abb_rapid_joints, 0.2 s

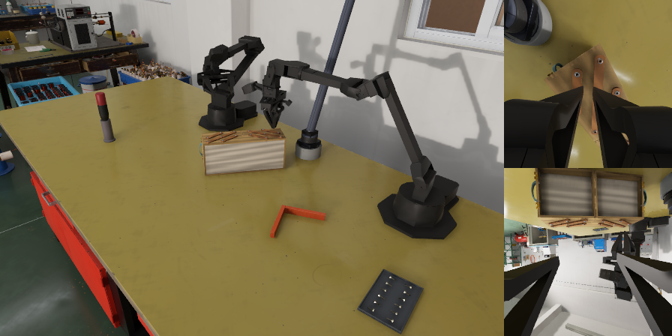R joints 12 -60 158 72 55 -88, 197 -276 223, 35 88 -32, -93 36 -2, 66. L joints 78 33 53 0 94 12, 166 -34 161, 0 0 -100, 92 40 0, 11. Camera 1002 781 664, -58 -64 -50, -74 67 1
T_ROB_R: MoveAbsJ [12.3,-60.0,157.8,72.5,55.4,-87.7], vmax, fine, tool0;
T_ROB_R: g_MoveTo 66.0;
T_ROB_L: MoveAbsJ [78.0,33.3,53.0,0.1,93.5,11.8], vmax, fine, tool0;
T_ROB_L: g_MoveTo 10.8;

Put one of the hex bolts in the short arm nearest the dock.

T_ROB_L: MoveAbsJ [76.1,27.2,62.4,-0.6,90.6,9.6], vmax, fine, tool0;
